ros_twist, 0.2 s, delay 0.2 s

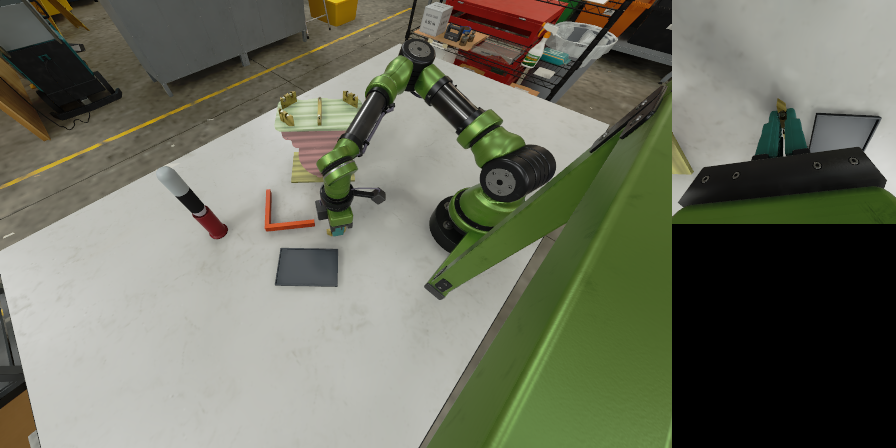R 229 247 788, 0 0 -100, -85 53 0, 10. Camera 28 452 1291, 36 -36 -86, -71 -71 0

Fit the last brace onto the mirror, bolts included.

twist: {linear: {x: -0.002, y: -0.002, z: 0.001}, angular: {x: 0.03, y: -0.03, z: 0.00}}
gripper: {position: 0.006}
